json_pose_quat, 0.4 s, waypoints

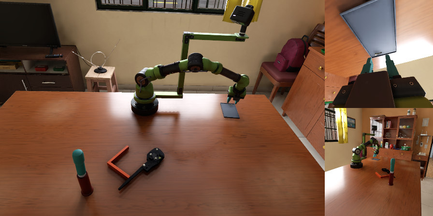R -15 555 51, -41 9 -91, -22 -98 1, 38. Camera 1037 26 797, -79 7 -61, 4 100 5
{"arm": {"position": [-0.015, 0.555, 0.051], "rotation": [0.021, -0.970, 0.109, 0.215], "gripper": 0.038}}

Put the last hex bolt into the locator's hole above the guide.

{"arm": {"position": [-0.014, 0.556, 0.049], "rotation": [0.024, -0.970, 0.108, 0.218], "gripper": 0.035}}
